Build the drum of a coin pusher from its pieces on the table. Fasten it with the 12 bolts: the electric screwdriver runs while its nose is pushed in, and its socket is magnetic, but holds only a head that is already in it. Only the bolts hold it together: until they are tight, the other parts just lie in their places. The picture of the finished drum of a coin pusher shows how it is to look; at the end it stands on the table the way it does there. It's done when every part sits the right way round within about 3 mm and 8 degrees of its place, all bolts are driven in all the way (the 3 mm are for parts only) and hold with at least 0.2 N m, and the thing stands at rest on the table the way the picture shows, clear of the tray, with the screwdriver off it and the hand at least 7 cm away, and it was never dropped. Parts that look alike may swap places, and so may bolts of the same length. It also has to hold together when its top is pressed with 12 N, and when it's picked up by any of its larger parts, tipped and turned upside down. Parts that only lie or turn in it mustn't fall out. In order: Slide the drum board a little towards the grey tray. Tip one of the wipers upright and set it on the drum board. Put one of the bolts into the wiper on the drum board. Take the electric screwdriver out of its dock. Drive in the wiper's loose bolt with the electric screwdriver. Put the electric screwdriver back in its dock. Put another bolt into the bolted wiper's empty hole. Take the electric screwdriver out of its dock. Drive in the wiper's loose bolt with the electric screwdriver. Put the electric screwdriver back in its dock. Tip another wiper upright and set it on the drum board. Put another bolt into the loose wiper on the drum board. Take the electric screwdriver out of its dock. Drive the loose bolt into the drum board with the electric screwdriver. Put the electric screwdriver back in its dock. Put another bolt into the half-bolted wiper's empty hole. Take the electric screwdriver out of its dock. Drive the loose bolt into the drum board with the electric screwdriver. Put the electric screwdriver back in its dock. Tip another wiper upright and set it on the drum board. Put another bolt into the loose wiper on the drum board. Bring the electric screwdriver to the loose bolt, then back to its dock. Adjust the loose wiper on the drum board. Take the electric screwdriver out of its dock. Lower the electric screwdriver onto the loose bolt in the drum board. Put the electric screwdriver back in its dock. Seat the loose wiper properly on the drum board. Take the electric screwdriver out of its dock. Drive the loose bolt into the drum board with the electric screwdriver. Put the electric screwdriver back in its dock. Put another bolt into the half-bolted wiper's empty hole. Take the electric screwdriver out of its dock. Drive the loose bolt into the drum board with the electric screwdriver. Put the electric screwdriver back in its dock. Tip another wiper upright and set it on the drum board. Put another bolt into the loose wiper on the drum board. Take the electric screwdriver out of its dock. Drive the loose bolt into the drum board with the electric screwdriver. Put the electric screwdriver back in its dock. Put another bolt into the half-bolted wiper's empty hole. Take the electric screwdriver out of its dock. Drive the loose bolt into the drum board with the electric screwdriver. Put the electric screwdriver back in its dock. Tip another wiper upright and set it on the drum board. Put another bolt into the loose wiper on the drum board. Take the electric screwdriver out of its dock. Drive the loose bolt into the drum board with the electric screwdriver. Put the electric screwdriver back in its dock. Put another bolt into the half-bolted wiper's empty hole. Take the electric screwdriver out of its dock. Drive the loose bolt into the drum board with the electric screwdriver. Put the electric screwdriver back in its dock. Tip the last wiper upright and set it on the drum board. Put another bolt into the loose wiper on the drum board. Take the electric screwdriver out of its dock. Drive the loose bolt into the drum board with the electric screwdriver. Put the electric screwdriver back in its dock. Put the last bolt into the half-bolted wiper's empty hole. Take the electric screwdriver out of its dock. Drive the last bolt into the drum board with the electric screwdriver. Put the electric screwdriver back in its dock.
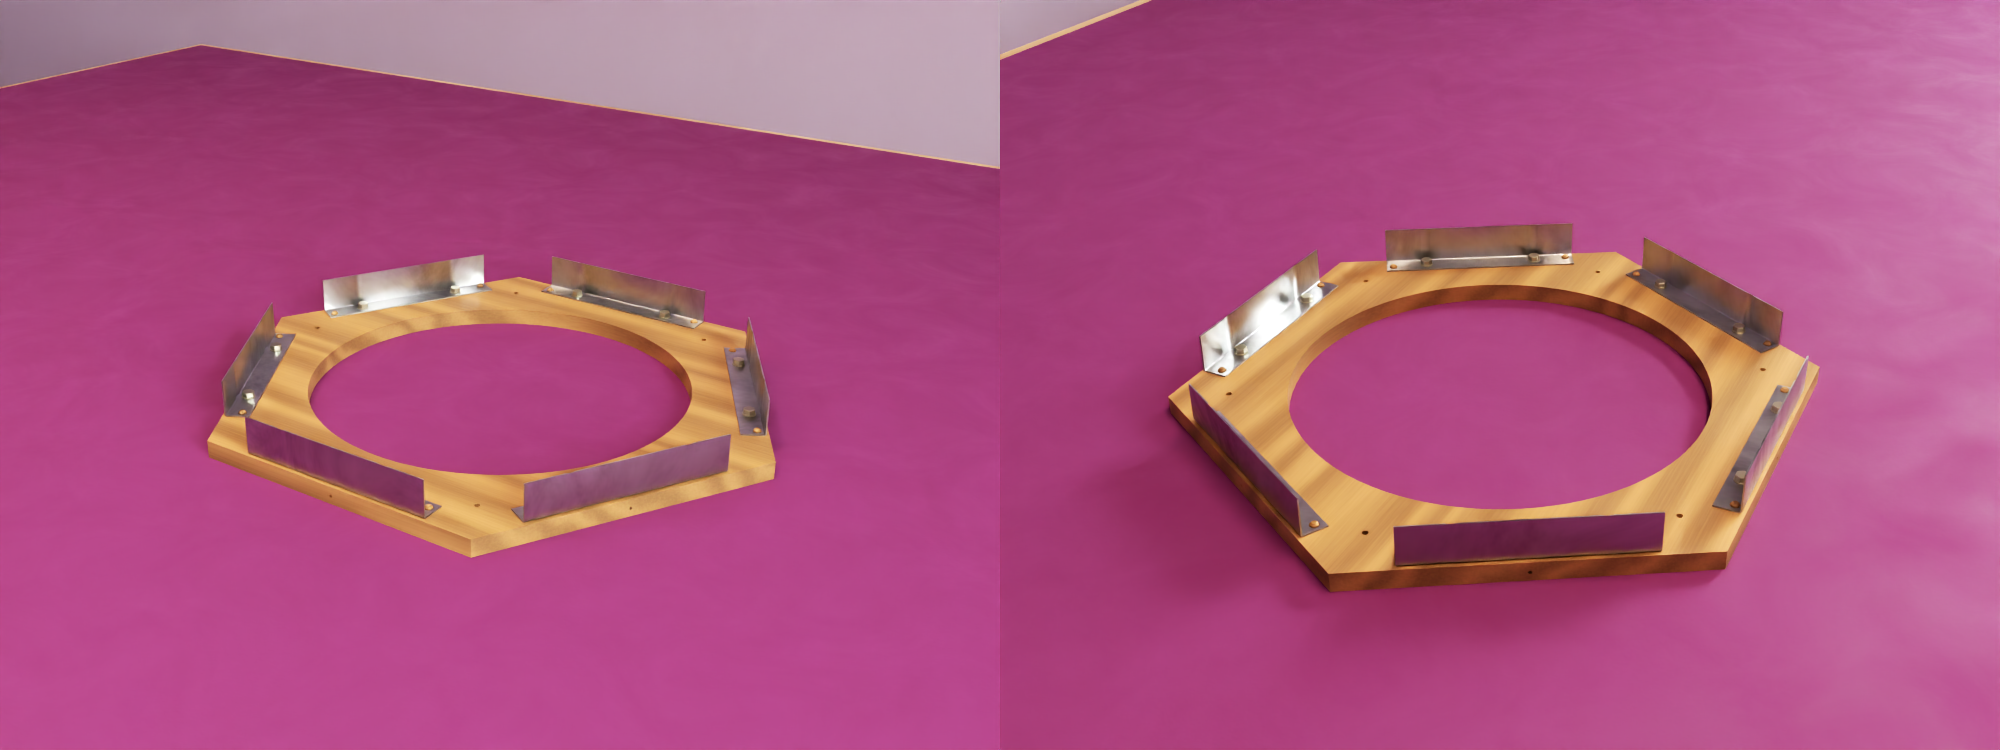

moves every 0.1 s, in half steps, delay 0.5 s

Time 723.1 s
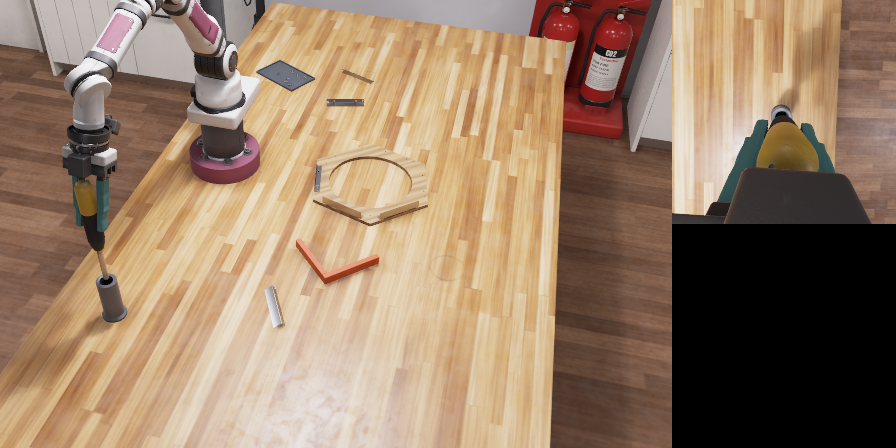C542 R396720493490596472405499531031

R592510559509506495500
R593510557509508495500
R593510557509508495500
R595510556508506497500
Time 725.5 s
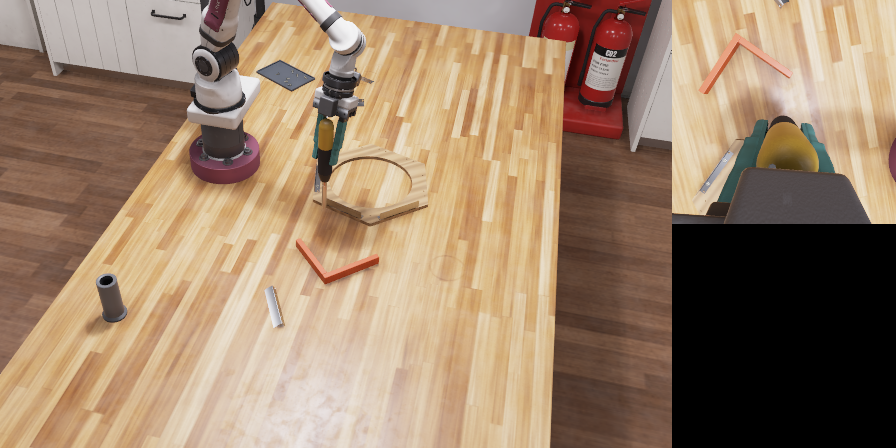C542 R502732561483596476415499553031

hold
hold
hold
hold
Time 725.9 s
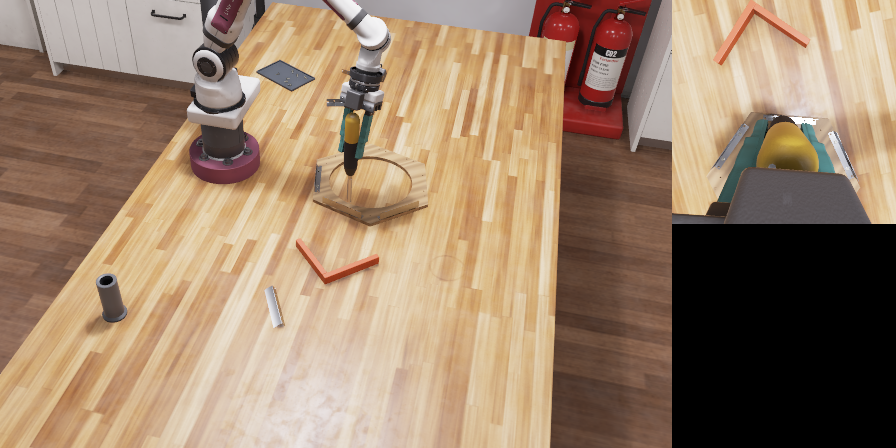C542 R512736569484596475416500554031

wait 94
R503502499
R508510493
R511518485
R509518486
R505508494
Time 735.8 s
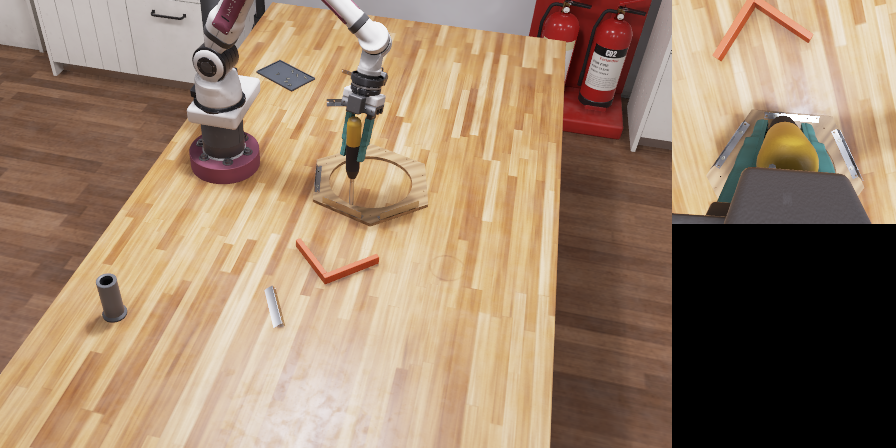C542 R512738569485596475416500554031

hold
hold
hold
hold
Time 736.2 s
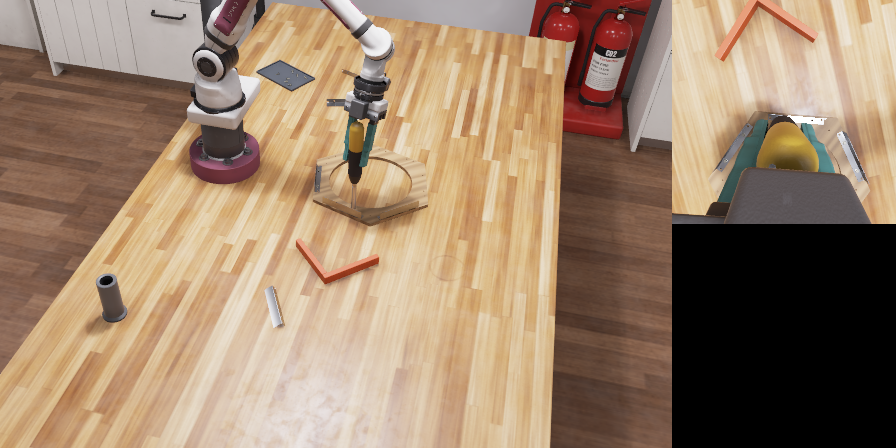C542 R514741567484596476416500555031

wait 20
R502498501499500502500
hold
hold
hold
hold
hold
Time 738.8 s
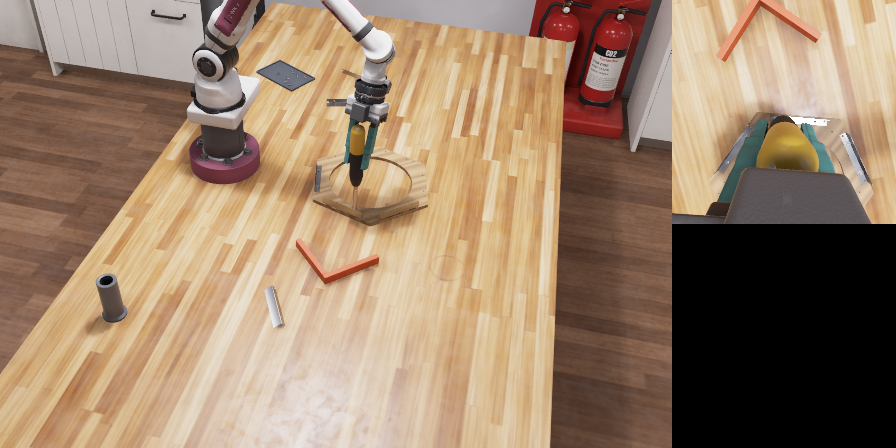C542 R514741567484596475416500554031

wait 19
R500502500
R500506500
R500506500
hold
hold
hold
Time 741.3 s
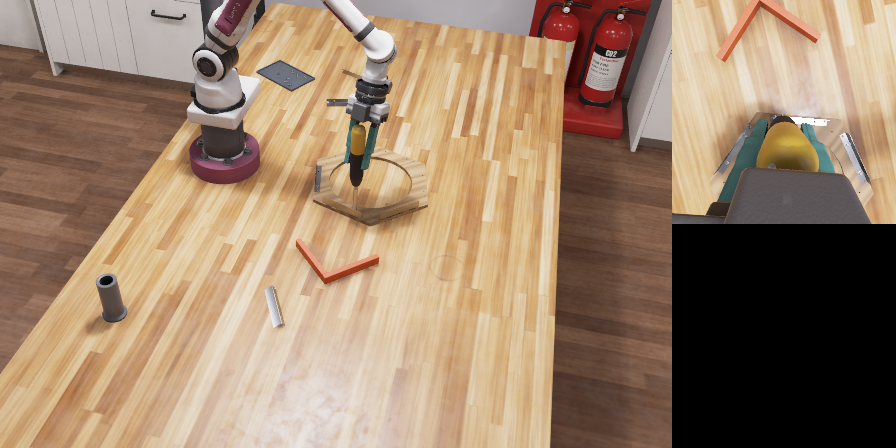C542 R514741567484595475416500554031

hold
hold
hold
hold
